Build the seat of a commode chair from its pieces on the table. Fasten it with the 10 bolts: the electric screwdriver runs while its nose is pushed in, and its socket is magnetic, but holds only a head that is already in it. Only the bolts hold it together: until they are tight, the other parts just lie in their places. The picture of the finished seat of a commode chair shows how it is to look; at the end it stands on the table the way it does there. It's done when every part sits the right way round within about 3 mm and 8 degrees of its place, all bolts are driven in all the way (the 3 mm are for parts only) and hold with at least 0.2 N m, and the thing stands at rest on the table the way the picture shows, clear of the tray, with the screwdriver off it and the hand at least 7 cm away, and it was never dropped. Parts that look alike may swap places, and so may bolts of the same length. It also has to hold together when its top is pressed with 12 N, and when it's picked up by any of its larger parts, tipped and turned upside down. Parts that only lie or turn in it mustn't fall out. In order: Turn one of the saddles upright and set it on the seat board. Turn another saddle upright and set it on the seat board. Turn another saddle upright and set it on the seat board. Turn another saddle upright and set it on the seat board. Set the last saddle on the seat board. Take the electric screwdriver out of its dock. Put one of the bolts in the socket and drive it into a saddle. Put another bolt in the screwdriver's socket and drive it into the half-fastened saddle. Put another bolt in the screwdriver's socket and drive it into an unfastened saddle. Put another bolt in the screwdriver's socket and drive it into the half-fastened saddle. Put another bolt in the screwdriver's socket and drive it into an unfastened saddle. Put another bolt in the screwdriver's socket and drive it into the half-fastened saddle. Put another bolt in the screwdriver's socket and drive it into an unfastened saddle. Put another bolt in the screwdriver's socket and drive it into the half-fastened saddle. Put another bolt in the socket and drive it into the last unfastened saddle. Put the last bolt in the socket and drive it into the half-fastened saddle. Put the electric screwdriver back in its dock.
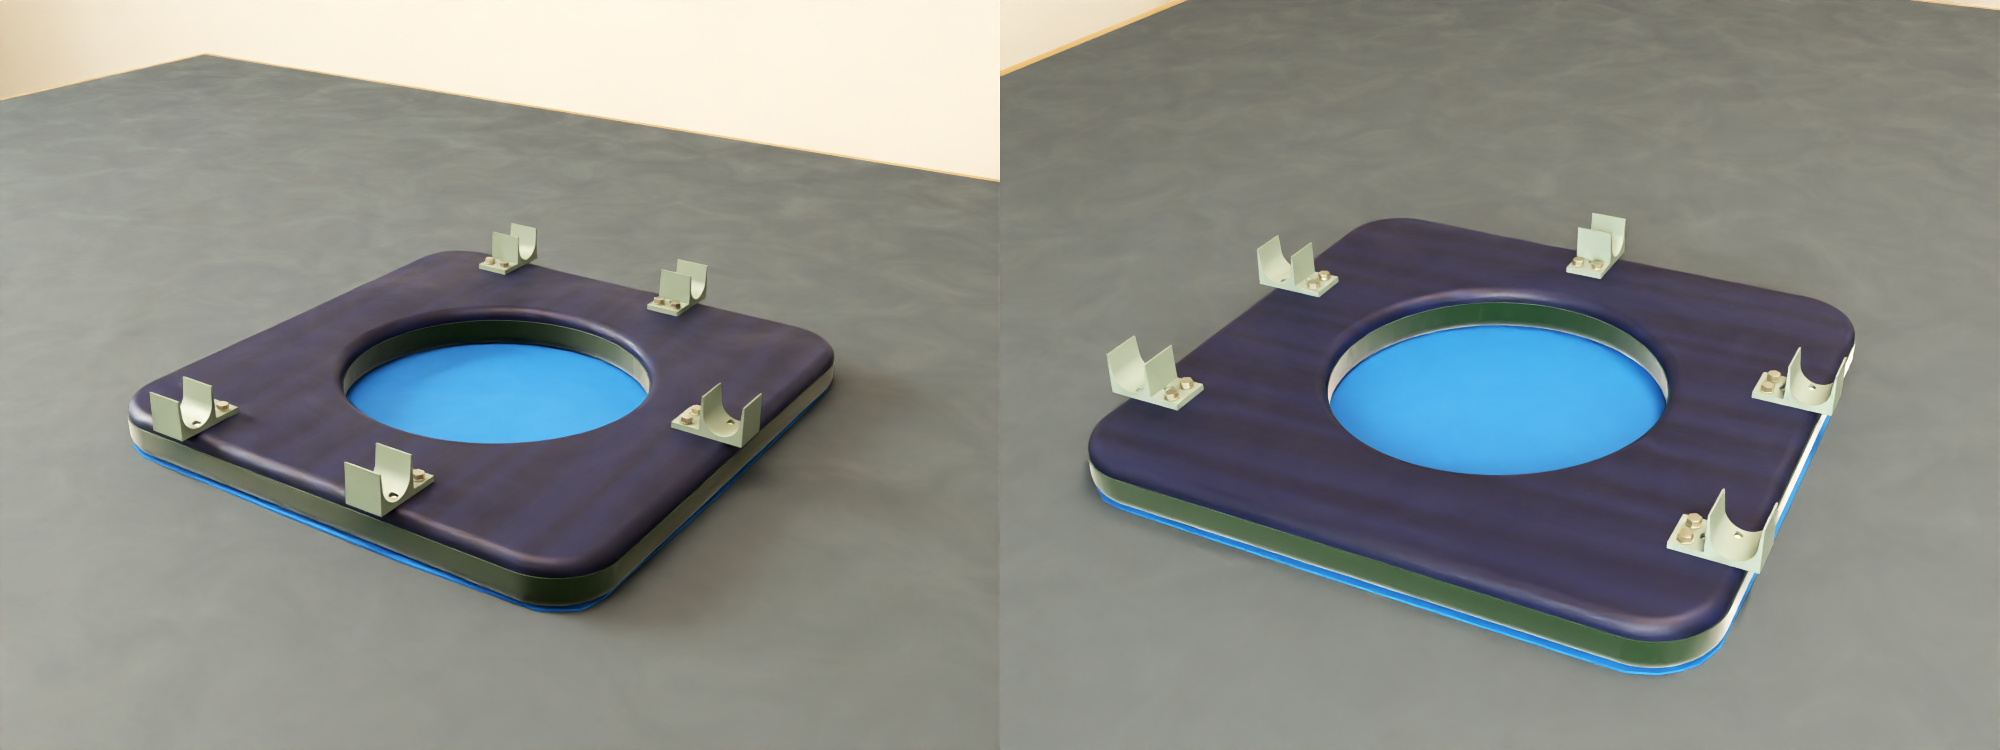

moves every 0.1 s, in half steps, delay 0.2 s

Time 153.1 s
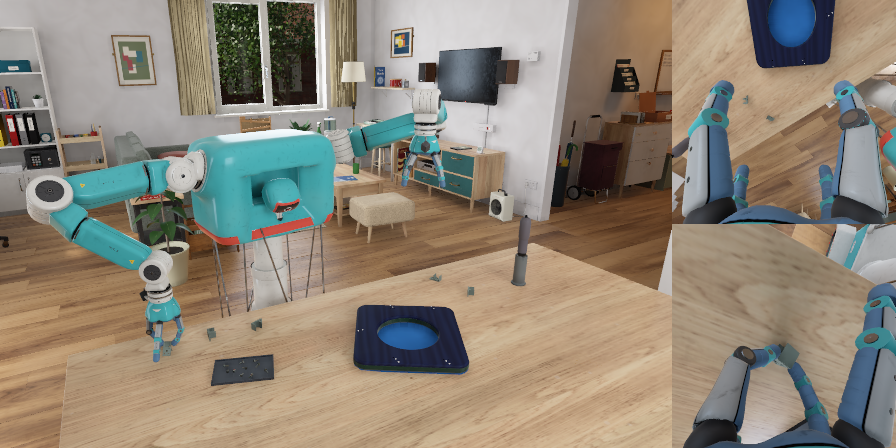C518 R385668514499600500600501508016t500485624i596500609m500515625r404500609e328570515 L560575572499600501419500441126t500573623i573500623m500427623r427500623e577540640

R501492494
R500490490500502500500
R500492490503502500500i496500503r504500503
R500494487513500500500i496500503r504500503
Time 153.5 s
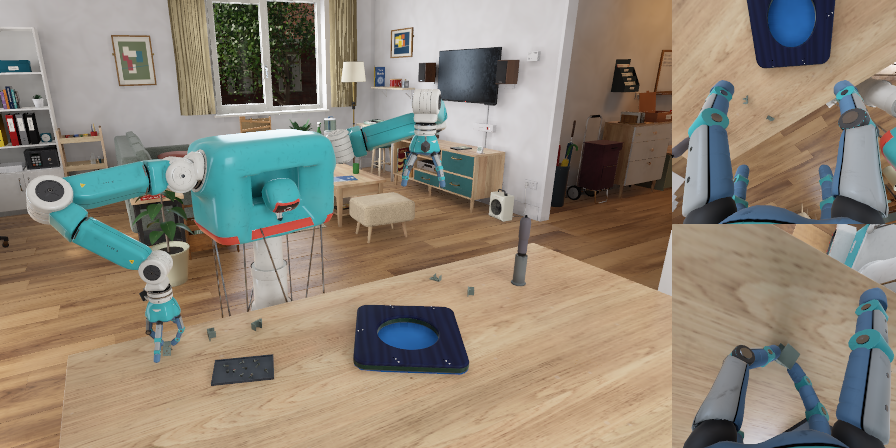C518 R386667513499600500600501508016t500486623i591500613m500515623r409500613e328570515 L560575572499600501419500441126t500573623i573500623m500427623r427500623e577540640

R498494484527500503500m500492497
R500494483534500502500
R503494483538500501500
R502496486531500502500
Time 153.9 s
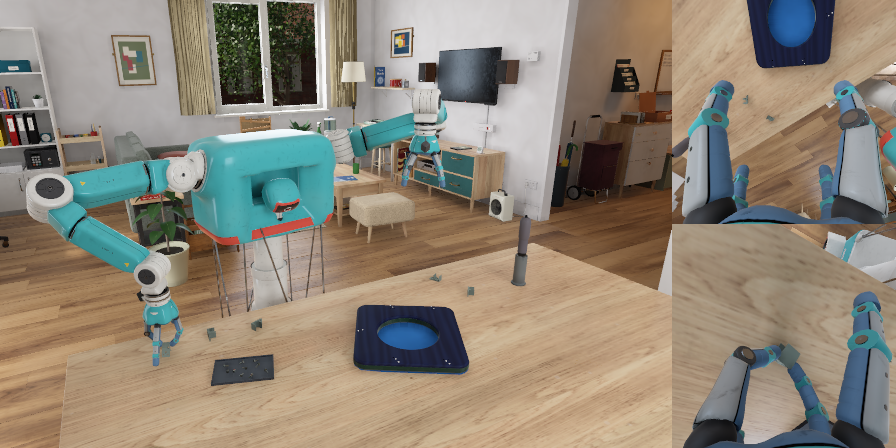C518 R385666510498599511600501507015t500486624i588500615m500515624r412500615e329569513 L560575572499600501419500441126t500573623i573500623m500427623r427500623e577540640

R502496489516500501500
R502496489
R500496487
R500498487497500500500
